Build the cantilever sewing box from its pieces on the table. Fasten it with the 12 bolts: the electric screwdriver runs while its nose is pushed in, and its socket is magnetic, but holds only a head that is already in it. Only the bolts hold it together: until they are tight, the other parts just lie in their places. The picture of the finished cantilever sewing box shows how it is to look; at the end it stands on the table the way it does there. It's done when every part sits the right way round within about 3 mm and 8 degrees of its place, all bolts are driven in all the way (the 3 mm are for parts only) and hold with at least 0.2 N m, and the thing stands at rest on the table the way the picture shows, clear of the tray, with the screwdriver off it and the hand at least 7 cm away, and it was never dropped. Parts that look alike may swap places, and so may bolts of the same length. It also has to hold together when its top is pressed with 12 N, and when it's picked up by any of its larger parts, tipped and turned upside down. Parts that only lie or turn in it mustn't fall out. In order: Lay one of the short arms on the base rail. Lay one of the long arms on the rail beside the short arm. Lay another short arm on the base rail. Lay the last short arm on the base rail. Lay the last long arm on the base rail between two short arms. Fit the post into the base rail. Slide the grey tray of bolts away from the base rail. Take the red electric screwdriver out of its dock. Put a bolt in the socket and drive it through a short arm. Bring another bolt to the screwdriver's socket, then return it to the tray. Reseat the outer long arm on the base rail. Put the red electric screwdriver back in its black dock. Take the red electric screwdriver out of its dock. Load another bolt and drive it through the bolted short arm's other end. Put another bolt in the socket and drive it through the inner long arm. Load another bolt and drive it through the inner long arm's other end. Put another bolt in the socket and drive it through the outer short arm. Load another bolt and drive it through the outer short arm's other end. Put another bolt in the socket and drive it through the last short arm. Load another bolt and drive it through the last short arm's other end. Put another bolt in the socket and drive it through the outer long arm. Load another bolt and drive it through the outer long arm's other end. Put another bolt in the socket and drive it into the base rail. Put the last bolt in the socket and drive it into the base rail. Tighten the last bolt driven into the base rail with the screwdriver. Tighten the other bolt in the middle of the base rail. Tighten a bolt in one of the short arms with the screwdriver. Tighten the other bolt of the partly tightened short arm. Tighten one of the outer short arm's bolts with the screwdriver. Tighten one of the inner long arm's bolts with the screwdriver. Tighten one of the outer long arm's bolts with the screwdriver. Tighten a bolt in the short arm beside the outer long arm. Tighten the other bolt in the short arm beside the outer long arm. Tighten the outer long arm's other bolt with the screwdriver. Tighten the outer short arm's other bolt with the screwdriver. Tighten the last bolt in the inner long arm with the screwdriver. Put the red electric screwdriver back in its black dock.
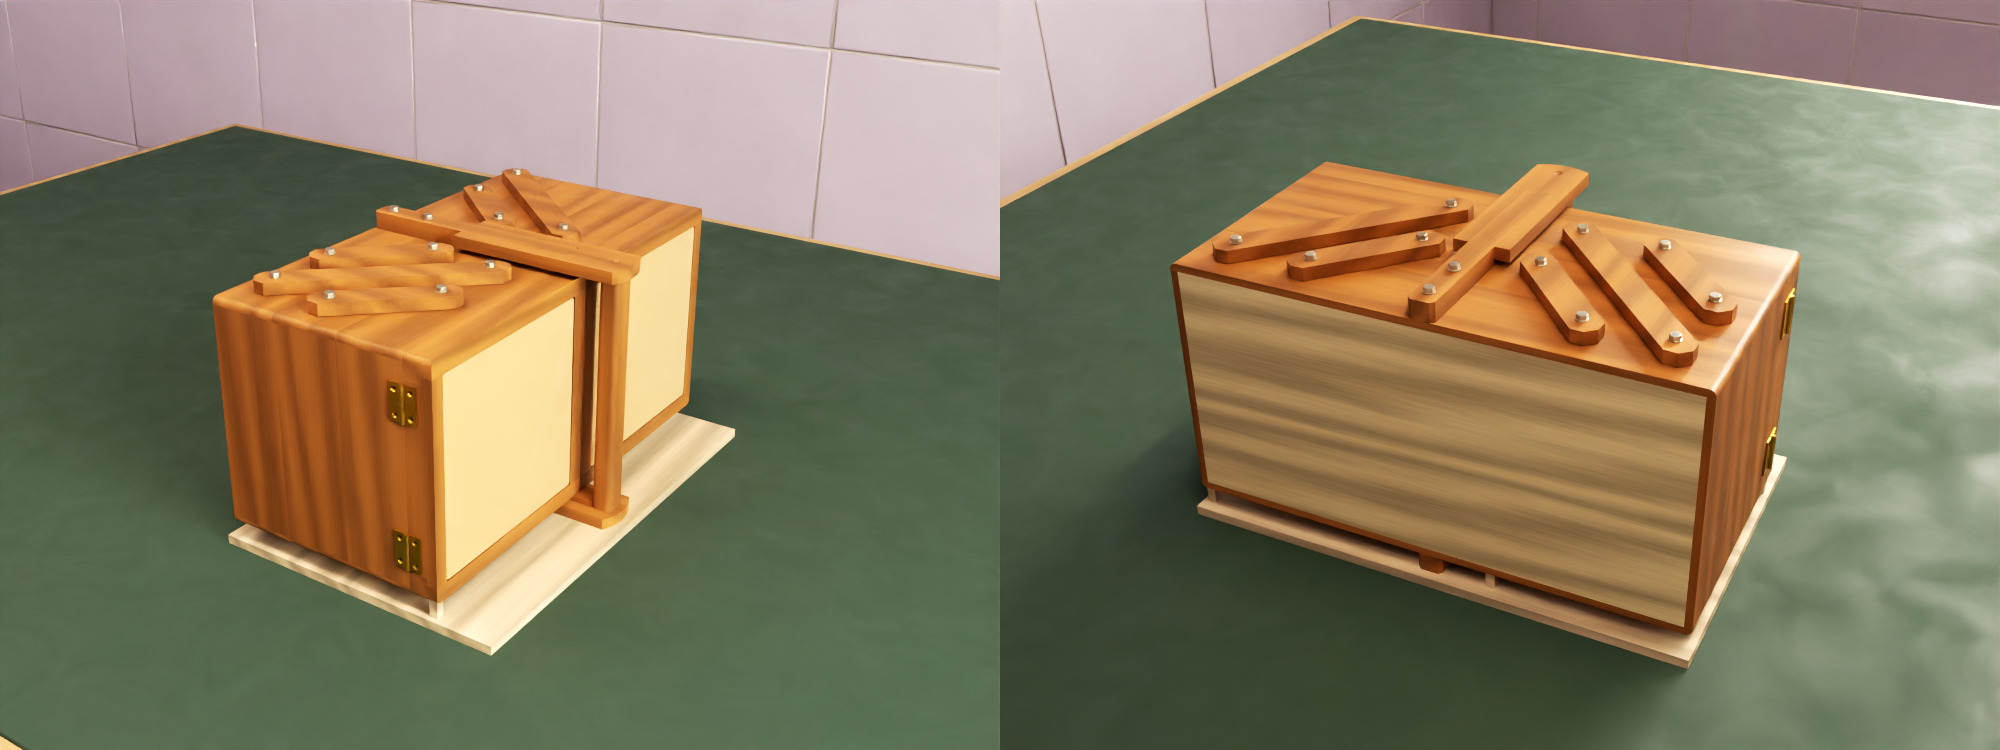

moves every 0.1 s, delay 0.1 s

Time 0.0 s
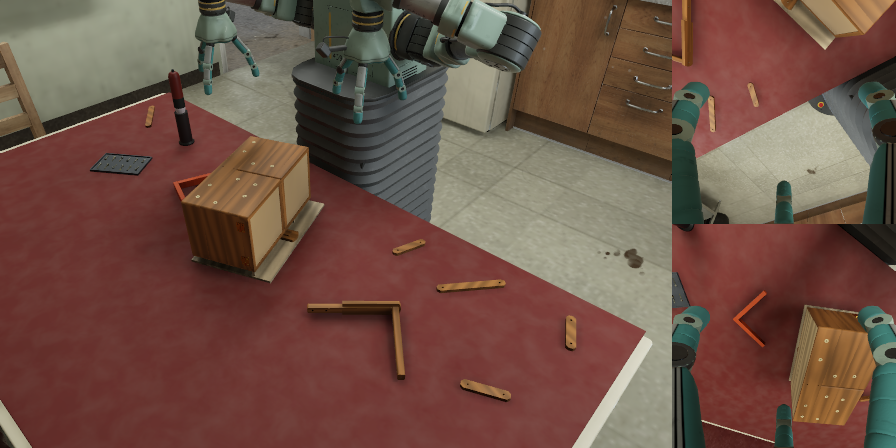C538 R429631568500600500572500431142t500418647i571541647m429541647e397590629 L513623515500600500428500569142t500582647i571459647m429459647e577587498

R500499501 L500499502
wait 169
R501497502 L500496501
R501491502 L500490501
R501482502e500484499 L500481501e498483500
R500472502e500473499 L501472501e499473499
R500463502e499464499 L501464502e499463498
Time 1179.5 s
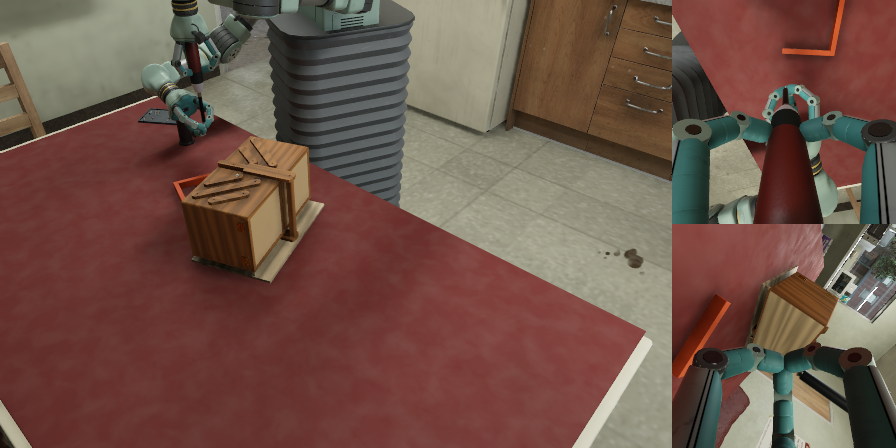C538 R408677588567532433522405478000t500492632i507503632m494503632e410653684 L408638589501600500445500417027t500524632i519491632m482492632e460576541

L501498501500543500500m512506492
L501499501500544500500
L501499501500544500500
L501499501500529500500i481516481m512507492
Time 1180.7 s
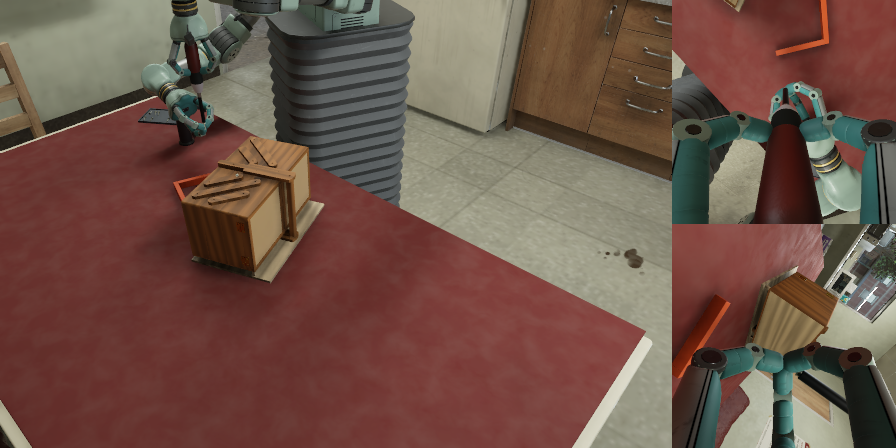C538 R408677588567532433522405478000t500491632i507503632m494502632e410653684 L408638588501600499431500427027t500524632i519491632m482492632e459575541

L501498502500496500500
Rt500503498i495498496m504499498 L501498502500520500500
L501499502500535500500
L502499502500533500500
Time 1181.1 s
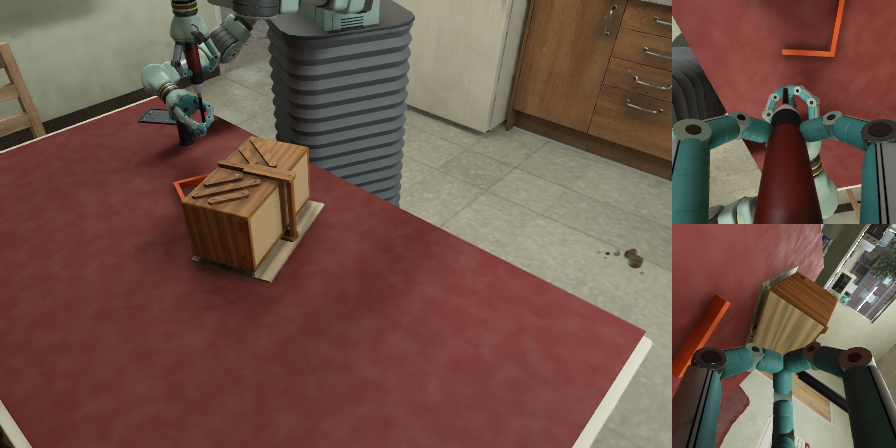C538 R408677588567532433522405478000t500491632i507503632m494502632e410653684 L408638588501600499444500417027t500524632i519491632m482492632e459576541

Rt500504498i494498496 L502498502500523500500
hold
Rt500503498 L501498501
hold
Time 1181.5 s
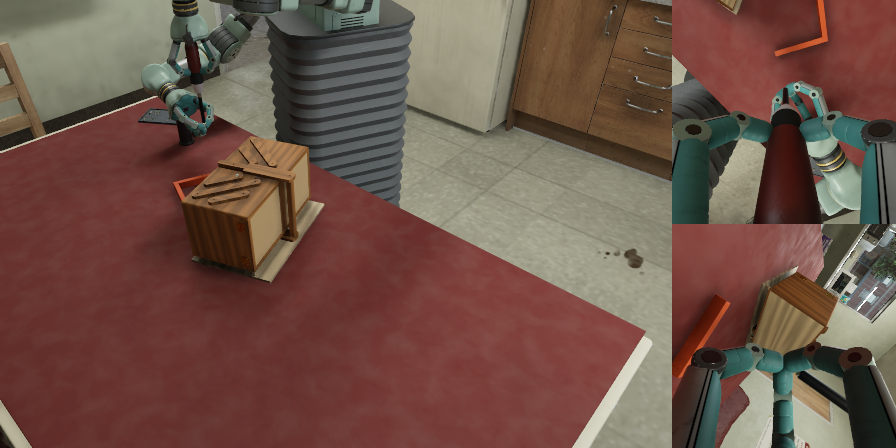C538 R408677588567532433522405478000t500491632i507503632m494503632e410653684 L409638589501600499423500436027t500524632i519491632m482492632e459575541

Rt500503498
hold
hold
hold
hold
hold
hold
hold
hold
hold
Ri494498495
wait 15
Rm503499498
hold
hold
hold
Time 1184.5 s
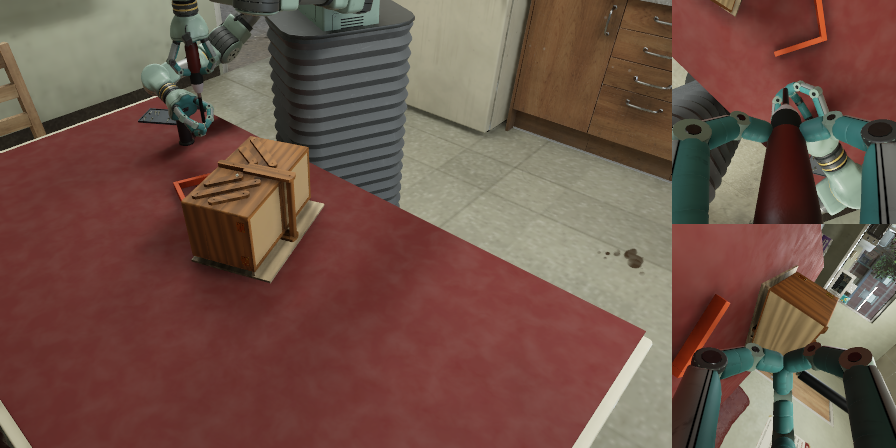C538 R408677588567532433522405478000t500491632i507503632m494503632e410653684 L409638588501600499423500437027t500524632i519491632m482492632e460575541

hold
hold
hold
hold
hold
hold
hold
hold
hold
hold
hold
hold
hold
hold
hold
Rm503500499
Ri494499495
hold
hold
hold
hold
hold
hold
hold
hold
hold
hold
Ri494498495
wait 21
L501498502
L501497502
hold
hold
L501497502500501500500
L501497502500505500500
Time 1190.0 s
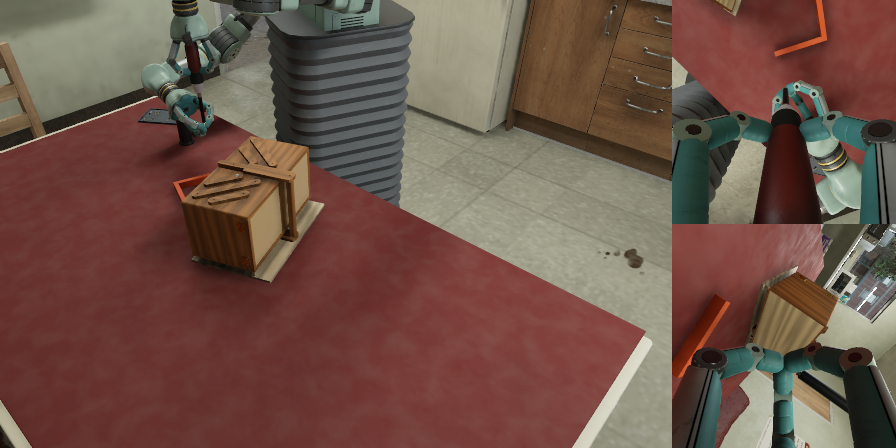C538 R408677588567531433522405478000t500491632i507504632m494503632e410653684 L409638588501600499423500437027t500524632i519491632m482492632e460575541

L501497501500509500500t501482488
L501497501501512500500t501482488
L501498501501513500500
L501498501501510500500
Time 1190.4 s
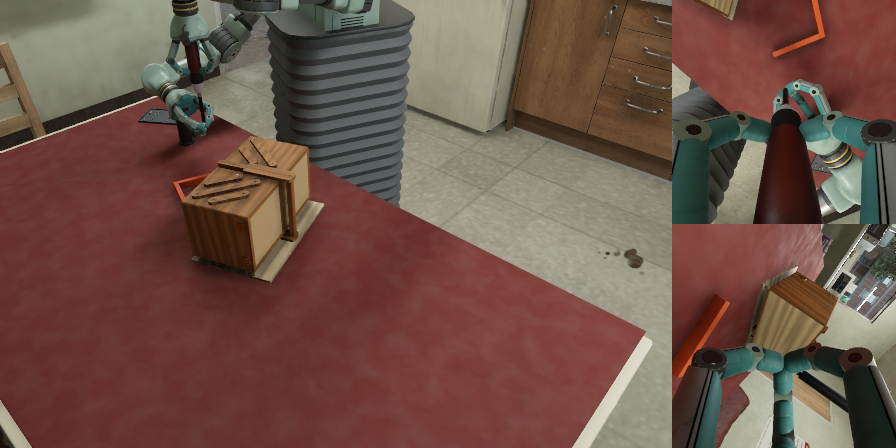C538 R408677588567531433522405478000t500492632i507504632m494503632e410653684 L409638588501600499418500443027t500524632i519491632m482492632e460574541

Lt501483489
L501497501500503500500
Lt501483488
Lt501482488
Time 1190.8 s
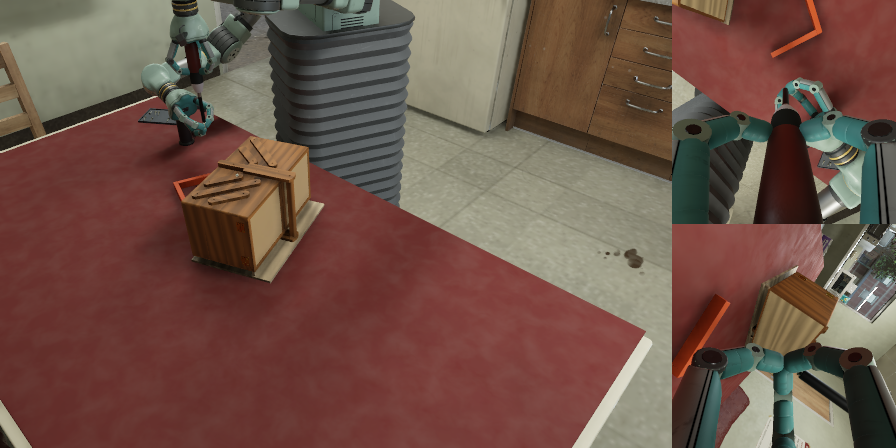C538 R408677588567532433522405478000t500492632i507504632m494503632e410653684 L409638588501600500414501449027t500524632i519491632m482492632e460574541

Lt501482488
hold
L501498502
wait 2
Lt501483488
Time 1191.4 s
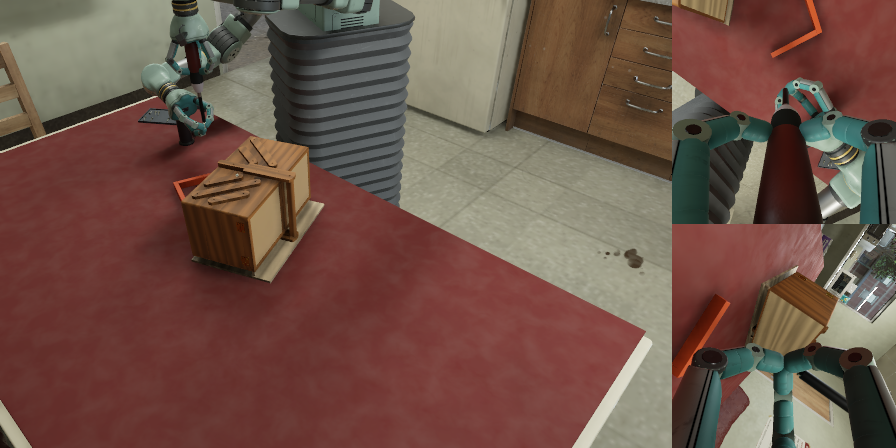C538 R408677588567532433522405478000t500492632i507504632m494503632e410653684 L409638588501600500414501450027t500524632i519491632m482492632e460574541

Lt501483488
hold
Lt501482488
Lt501482488
hold
Lt501483488
hold
hold
Lt501482488
Lt501482488
hold
Lt501483488
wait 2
Lt501482488
Lt501482488
hold
Lt501483488
